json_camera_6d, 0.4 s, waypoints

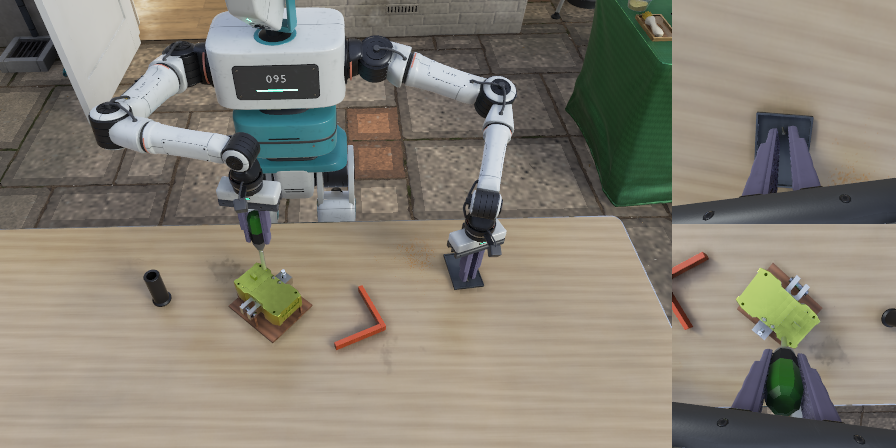R -180 29 1276, 2 66 75, -99 -10 12, 32. L 337 128 1412, 3 67 75, -94 27 -21, 13. Base. Camera 1173, -3 -67 -75
{"right": {"position": [-0.180, 0.029, 1.276], "rotation": [-0.159, 0.747, -0.646, -0.987, -0.105, 0.122], "gripper": 0.032}, "left": {"position": [0.337, 0.128, 1.412], "rotation": [0.344, 0.694, -0.632, -0.939, 0.273, -0.211], "gripper": 0.013}, "base": [0.000, 0.000, 0.000]}

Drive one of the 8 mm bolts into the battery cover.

{"right": {"position": [-0.180, 0.034, 1.282], "rotation": [-0.159, 0.747, -0.645, -0.987, -0.102, 0.125], "gripper": 0.000}, "left": {"position": [0.337, 0.129, 1.412], "rotation": [0.344, 0.695, -0.632, -0.939, 0.273, -0.211], "gripper": 0.013}, "base": [0.000, 0.000, 0.000]}
